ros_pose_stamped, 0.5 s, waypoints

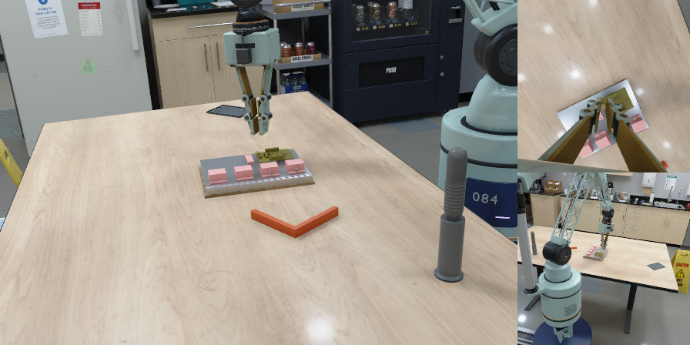R 227 -572 108, 3 3 -100, -2 100 3, 12. Base. Camera 1488 56 550, -83 -42 -38, -43 90 -6
pose: {position: {x: 0.2271, y: -0.5718, z: 0.1077}, orientation: {x: -0.011, y: 1.000, z: 0.015, w: 0.013}}
gripper: {position: 0.0120}
base: {forward: 0.0000, left: 0.0000, turn_left: 0.000}

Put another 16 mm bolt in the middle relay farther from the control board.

pose: {position: {x: 0.1561, y: -0.6208, z: 0.1194}, orientation: {x: 0.272, y: 0.957, z: 0.040, w: -0.089}}
base: {forward: 0.0001, left: 0.0000, turn_left: 0.000}
